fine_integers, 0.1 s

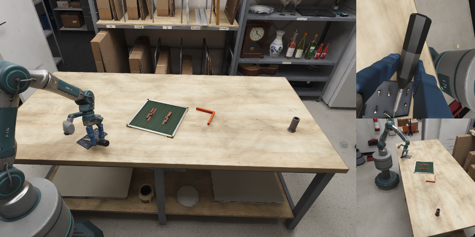R 360 -244 56, -43 -16 -89, -77 58 27, 33. Base. Camera -473 -708 926, 77 2 -63, 3 -100 1
36043,-24368,5557,12598,-23505,-960,3271,0,0,0

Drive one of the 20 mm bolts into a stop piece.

35991,-24704,5894,12154,-23104,-1727,64,-1,-2,-1
